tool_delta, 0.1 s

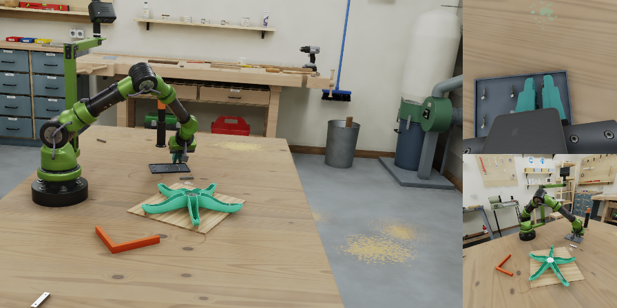R -171 592 1772, -23 79 57, 93 0 37, 12. Camera 626, 2 30 95, 100 -7 0

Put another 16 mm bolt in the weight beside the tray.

R495500506
